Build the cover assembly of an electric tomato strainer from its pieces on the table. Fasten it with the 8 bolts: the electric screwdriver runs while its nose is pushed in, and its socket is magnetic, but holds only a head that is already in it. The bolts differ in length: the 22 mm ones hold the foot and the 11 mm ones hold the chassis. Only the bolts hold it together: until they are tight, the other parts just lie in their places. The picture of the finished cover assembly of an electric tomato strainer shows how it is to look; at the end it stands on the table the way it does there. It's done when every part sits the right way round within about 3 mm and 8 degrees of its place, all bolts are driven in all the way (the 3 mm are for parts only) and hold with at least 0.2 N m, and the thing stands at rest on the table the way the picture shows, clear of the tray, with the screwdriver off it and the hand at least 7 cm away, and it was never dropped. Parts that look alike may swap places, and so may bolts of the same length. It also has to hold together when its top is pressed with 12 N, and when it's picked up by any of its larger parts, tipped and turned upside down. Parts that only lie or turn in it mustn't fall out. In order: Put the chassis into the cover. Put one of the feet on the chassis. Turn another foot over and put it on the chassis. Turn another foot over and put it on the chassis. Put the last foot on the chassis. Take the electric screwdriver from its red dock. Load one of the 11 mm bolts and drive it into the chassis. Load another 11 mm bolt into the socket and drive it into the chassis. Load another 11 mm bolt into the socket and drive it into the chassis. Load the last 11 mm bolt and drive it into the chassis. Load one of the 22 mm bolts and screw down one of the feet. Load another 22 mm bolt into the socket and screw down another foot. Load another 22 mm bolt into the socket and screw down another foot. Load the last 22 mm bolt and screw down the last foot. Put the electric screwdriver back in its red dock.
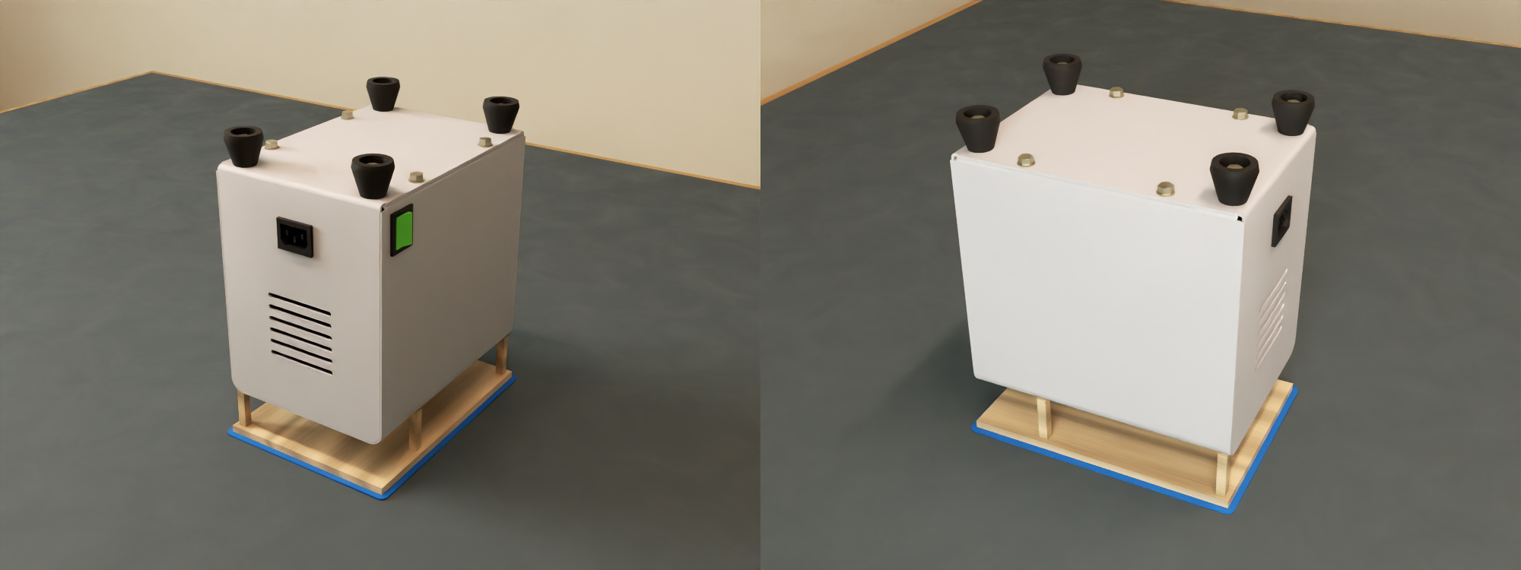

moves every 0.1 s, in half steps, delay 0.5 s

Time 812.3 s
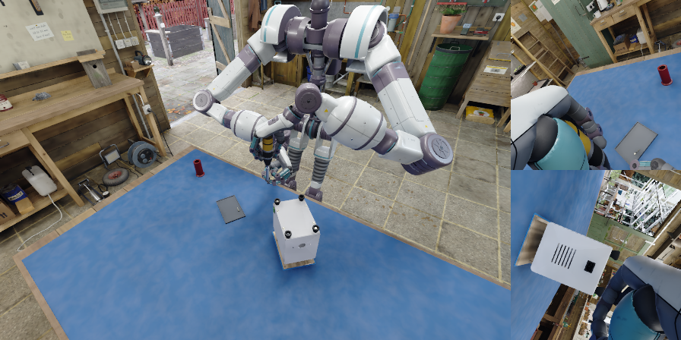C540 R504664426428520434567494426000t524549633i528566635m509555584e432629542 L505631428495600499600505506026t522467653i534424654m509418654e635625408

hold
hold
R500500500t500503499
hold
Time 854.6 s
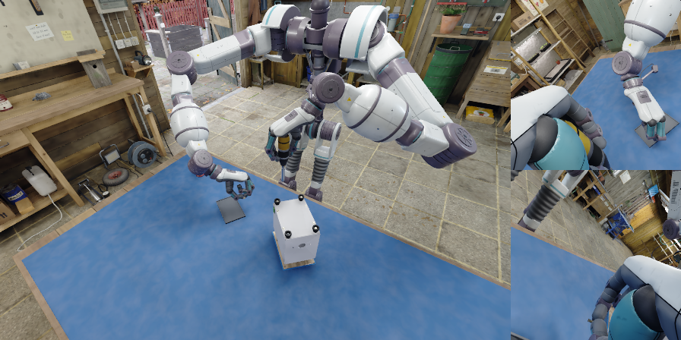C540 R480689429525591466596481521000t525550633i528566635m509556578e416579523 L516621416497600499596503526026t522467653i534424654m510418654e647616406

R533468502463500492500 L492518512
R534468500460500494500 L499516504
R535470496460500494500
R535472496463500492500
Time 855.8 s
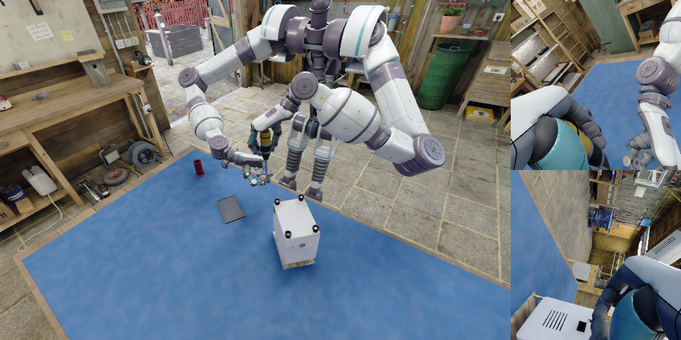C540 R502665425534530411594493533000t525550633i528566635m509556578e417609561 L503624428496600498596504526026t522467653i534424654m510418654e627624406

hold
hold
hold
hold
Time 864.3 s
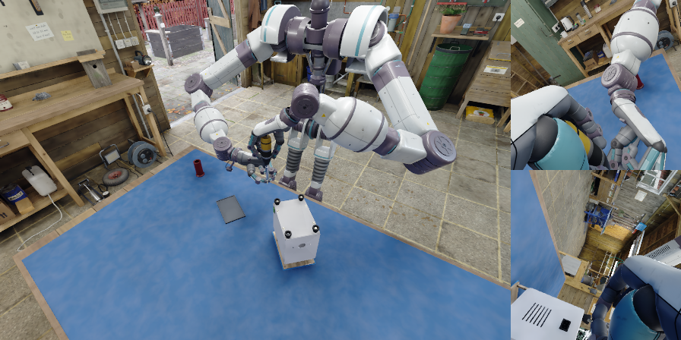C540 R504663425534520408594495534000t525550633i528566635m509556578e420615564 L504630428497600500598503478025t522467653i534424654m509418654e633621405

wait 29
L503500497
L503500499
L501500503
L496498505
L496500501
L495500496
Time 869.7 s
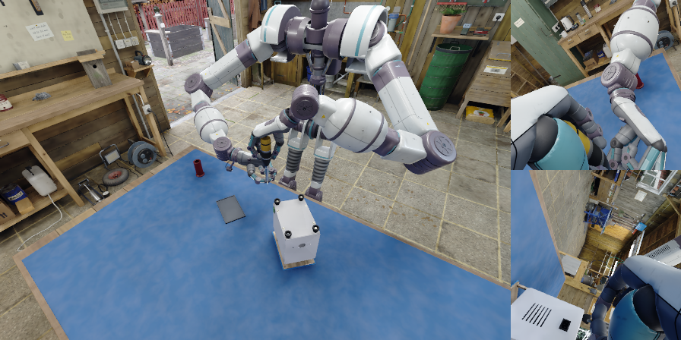C540 R504663425534520408594495534000t525549633i529566635m509556579e420615564 L504631428497600500598503478025t522467653i534424654m509418654e634621405

R500512500
R499518502
R499522502i500497498
R500524500m500499501
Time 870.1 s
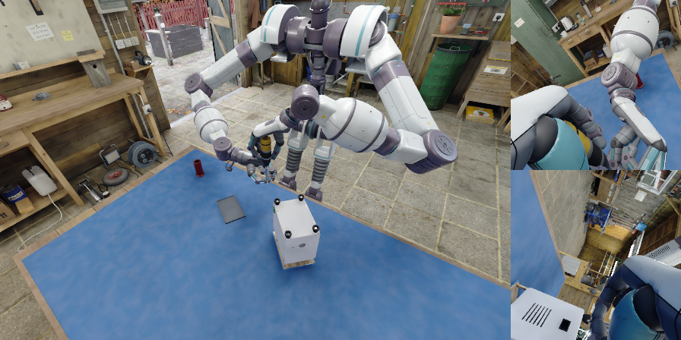C540 R504663425534520408594495534000t525549633i529566635m509556579e420615564 L504631428497600500598503478025t522467653i534424654m509418654e634620405

R501522498
R500512500
R500504500t500502499i500499500m500500501
hold
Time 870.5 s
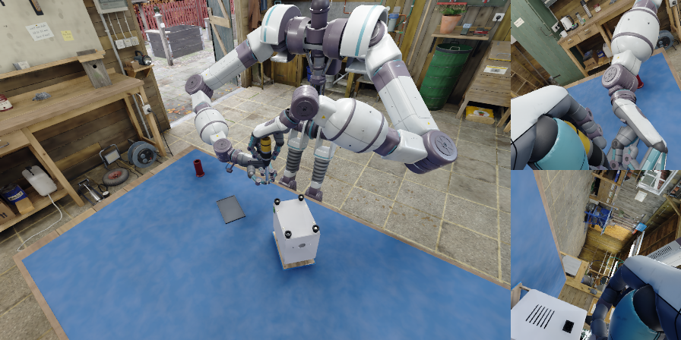C540 R504666425534520408594495534000t525549633i528566635m509556579e421617564 L504632428497600500598503478025t522467653i534424654m509418654e634621405

Rm500500501
Rm500500501
hold
hold
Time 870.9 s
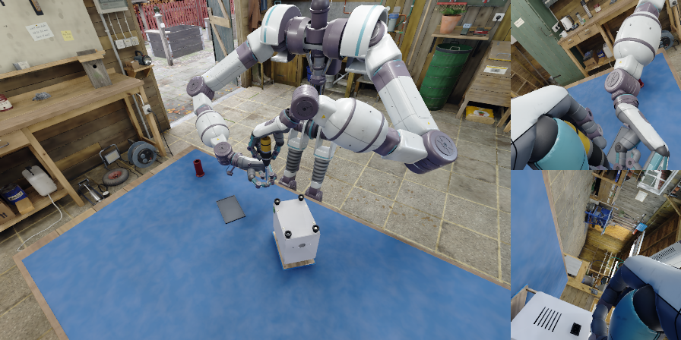C540 R504669425534520408594495534000t525550633i528565634m509555580e422619563 L504631428497600500598503478025t522467653i534424654m509418654e634621405

hold
Lt501471490
hold
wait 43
R498502508 L501488498t501470490
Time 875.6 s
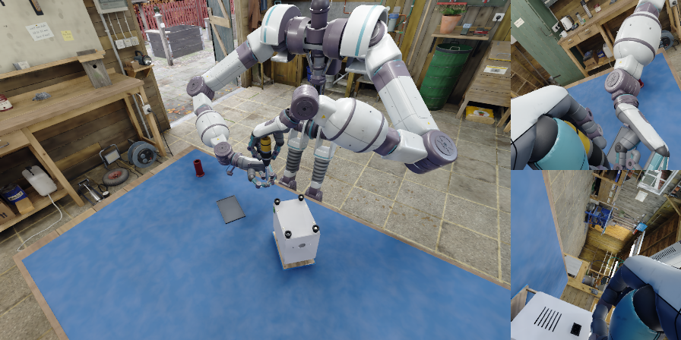C540 R504669425534520408594495534000t525550633i528565634m509555581e422619563 L504631428497600500598503478025t522467653i534424654m509418654e634621405

R493506523 L500468492499498502500
R484510539 L502446480499494502500
R474514550t500502499 L508428463500490500500
R466514556 L510428442500486500500t501471490
R459510558 L513444424500484500500
R457506558 L519464414500482500500
R455502555 L525474407500482500500
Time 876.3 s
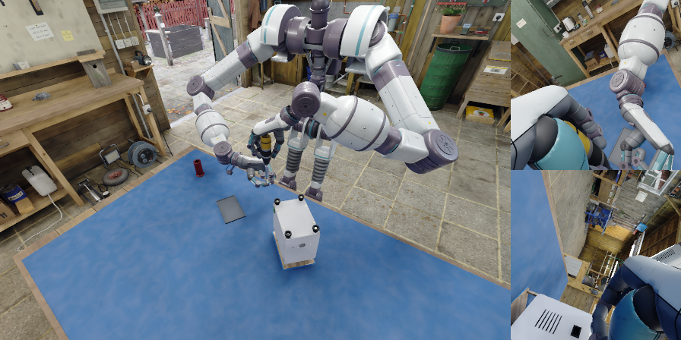C540 R503670429534520408594495534000t525550633i528565634m509555581e422618568 L504626425496600500598504480025t522467653i534424654m509418654e634618403

R455504555 L525484405500484500500
R450508558 L523490407498484499500
R451512556e496474547 L518494409498484499500
R455510549 L519496407498484499500
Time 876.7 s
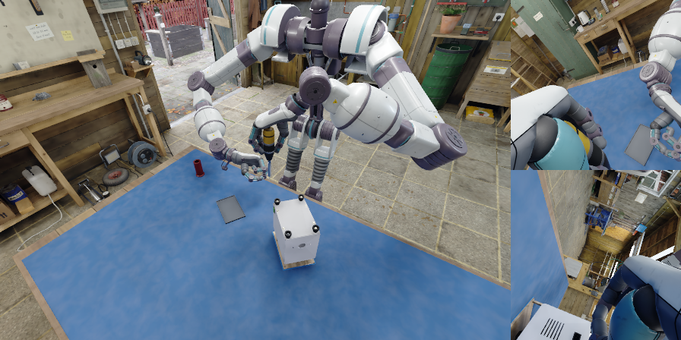C540 R494672442534520408594495534000t525550633i528565634m509555581e421615580 L507614410496600499600504491025t522467653i534424654m509418654e636611400

R465508539 L518500403497484501500
R476506530 L518508401497484501500
R485504521 L517522407500486500500
R493500508 L513540424500488500500
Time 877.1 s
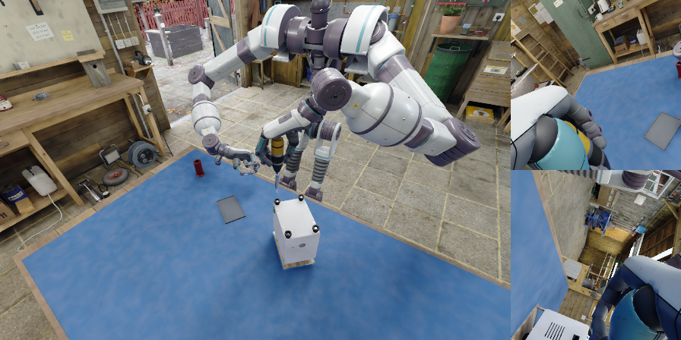C540 R484674454534520408594495534000t525550633i528565634m509555581e420610592 L512612390496600499600504504025t522467653i534424654m509418654e641607399

L509550450498490499500
L505546478
L503530497
hold
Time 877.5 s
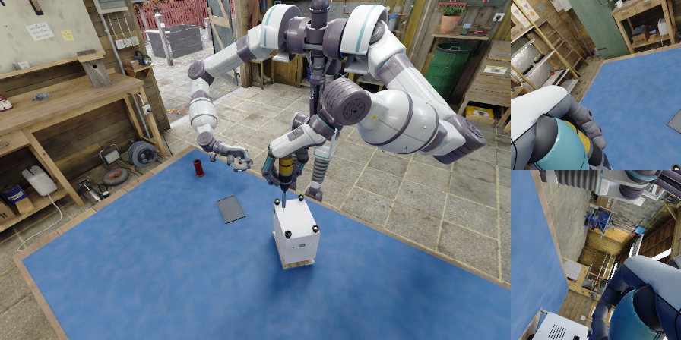C540 R478675461534520408594495534000t525550633i528565634m509555581e420607597 L515614369496600499599504515025t522467653i534424654m509418654e643605399

L501502503
L499498502
hold
hold
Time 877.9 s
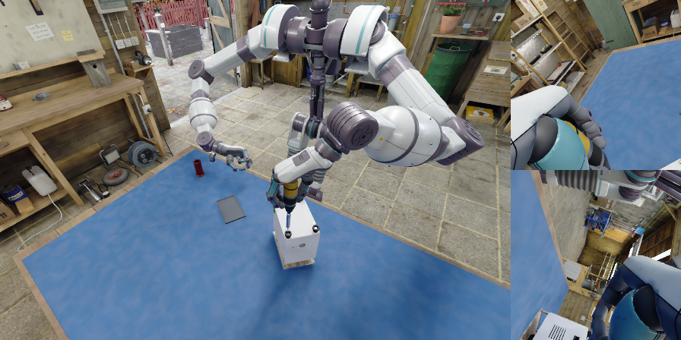C540 R478675461534520408594495534000t525550633i528565634m509555581e420607598 L517623362496600499598504519025t522467653i534424654m509418654e644608401

hold
hold
hold
hold
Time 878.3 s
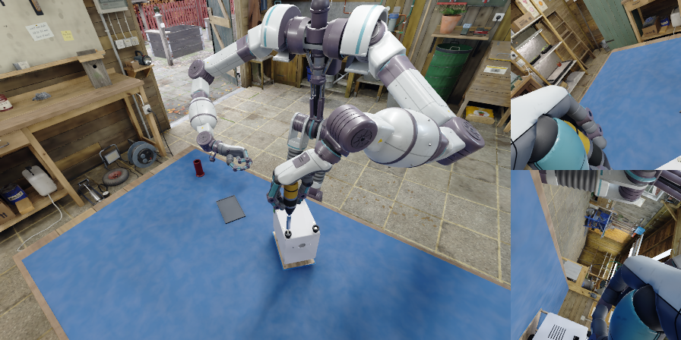C540 R478675461534520408594495534000t525550633i528565634m509555581e420607598 L517624363496600498598504519025t522467653i534424654m509418654e645608402

hold
hold
hold
Lt500471490
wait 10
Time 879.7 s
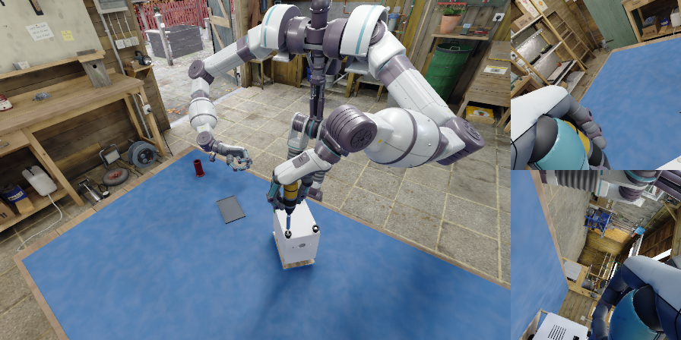C540 R478675461534520408594495534000t525550633i528565634m509555581e420607598 L517624363496600498598504519025t522467653i534424654m509418654e645608401

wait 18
L502500501
L503504503
L503506503
L504506501
L502504501
L502504501
L501504503
L500504500i498508497
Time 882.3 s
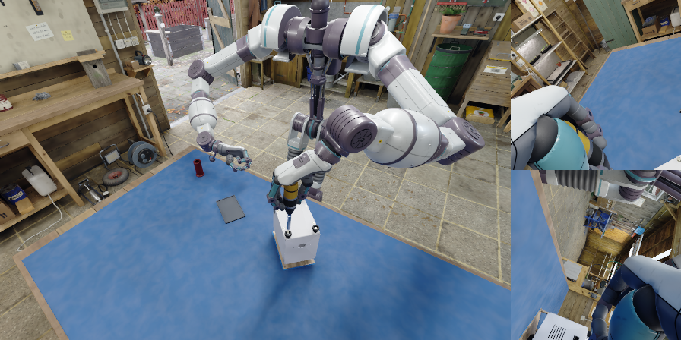C540 R478675461534520408594495534000t525550633i528565634m509555581e420607598 L517625363496600498598504519025t522467653i534424654m509418654e646609402

L500502500
L500504500
L499506502t500470490m499521491
L500498500t500469489i498509497m499521490
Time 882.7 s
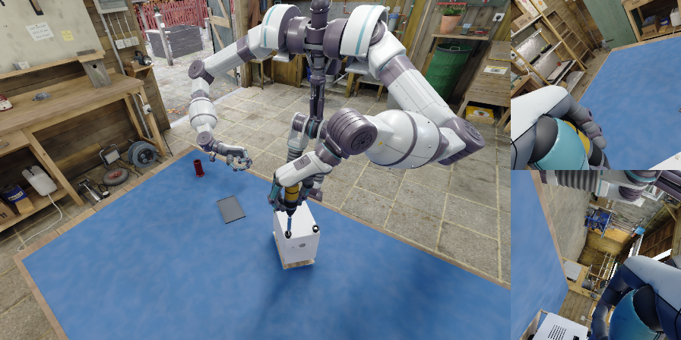C540 R478675461534520408594495534000t525550633i528565634m509555581e420607598 L518626363496600498598504519025t522467653i534424654m509418654e647609402

L500496500
hold
hold
hold
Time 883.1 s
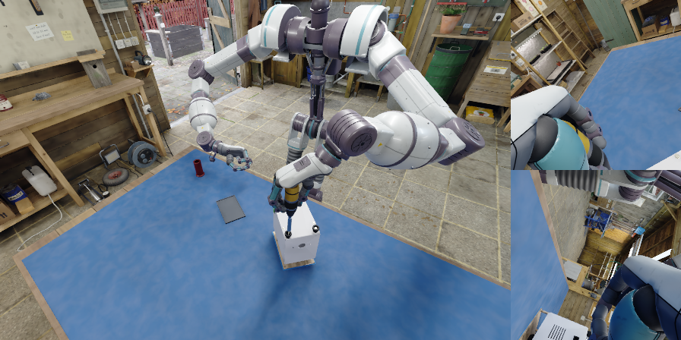C540 R478675461534520408594495534000t525550633i528565634m509555581e420607598 L518627363496600498598504519025t522466653i534424654m509418654e647609403

hold
Lt500468488m499522490
hold
hold
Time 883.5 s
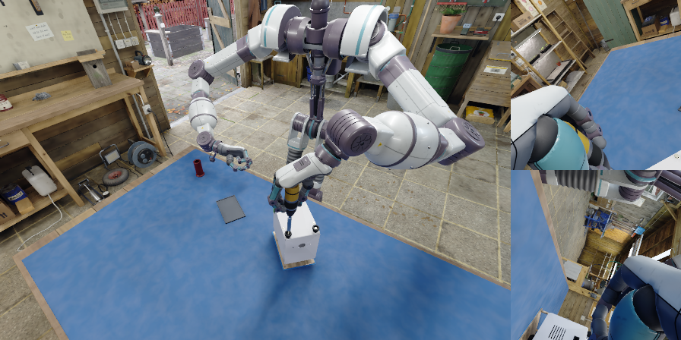C540 R478675461534520408594495534000t525550633i528565634m509555581e420607598 L518627363496600498598504519025t522466653i534424654m509418654e647609402

Lt501467488i498510497
Lt501466488
hold
hold
Lt500467489
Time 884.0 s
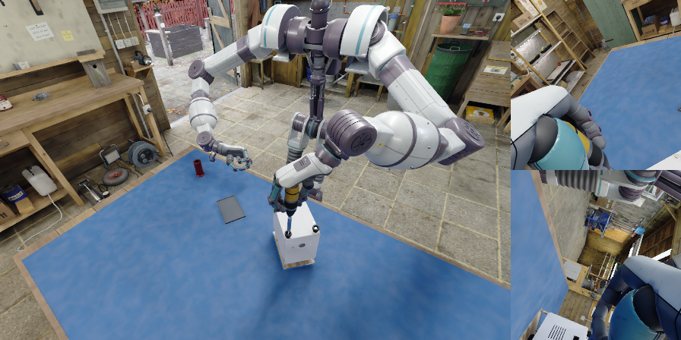C540 R478675461534520408594495534000t525550633i528565634m509555581e420607598 L518627363496600498598504519025t522466653i534424654m509418654e647609402

Lt500468489i498509497
hold
Lm499521491
Lt500469490i498508498
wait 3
Lt500470490m499520491
Lt500471491i499507498
Lt500472491
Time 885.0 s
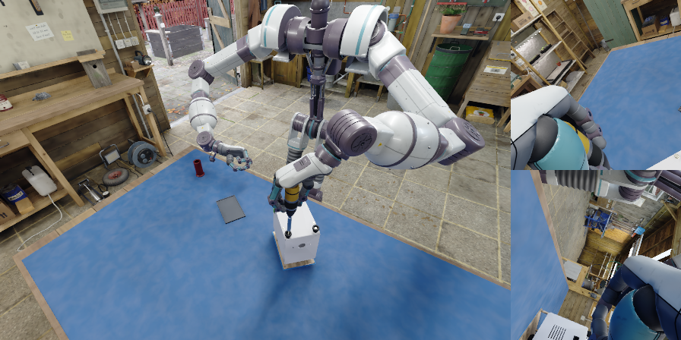C540 R478675461534520408594495534000t525550633i528565634m509555581e420607598 L518627363496600498598504519025t522467653i533424654m509418654e647609402

hold
Li498506498m499519492
hold
hold
Li499507498
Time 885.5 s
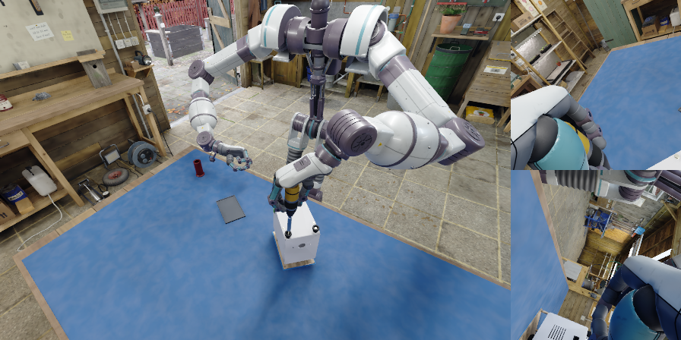C540 R478675461534520408594495534000t525550633i528565634m509555581e420607598 L518627363496600498598504519026t522467653i534424654m509418654e647609402

Lt501471491
Lm498520491
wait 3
Lm500520491
hold
hold
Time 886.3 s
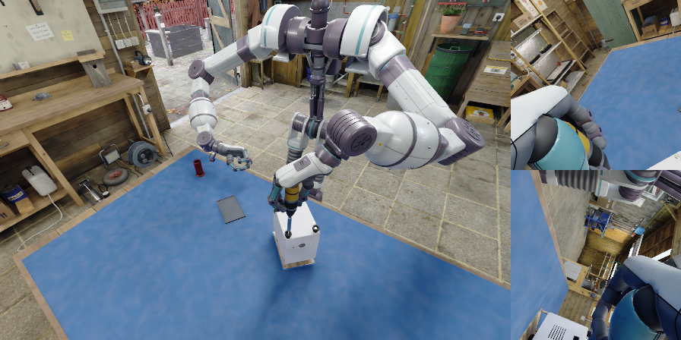C540 R478675461534520408594495534000t525550633i528565634m509555581e420607598 L518627363496600498598504519025t522467653i534424654m508418654e647609402

hold
Li498507498
hold
Lt501472491
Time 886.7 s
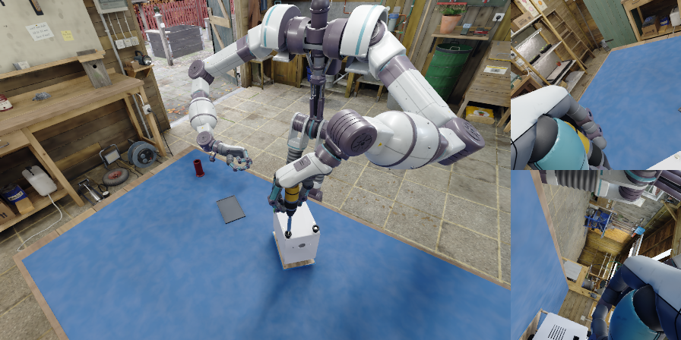C540 R478675461534520408594495534000t525550633i528565634m509555581e420607598 L518627363496600498598504519025t522467653i534424654m509418654e647609402

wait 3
Lt501471491
hold
L499494502
hold
L498494499
hold
L501498498t501472491
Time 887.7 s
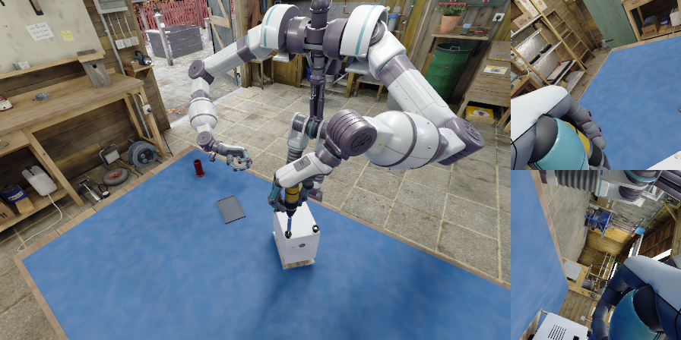C540 R478675461534520408594495534000t525550633i528565634m509555581e420607598 L518627363496600498598504519026t522467653i533424654m509418654e647609402

L500500500
L500502500
L500502500
L501502503
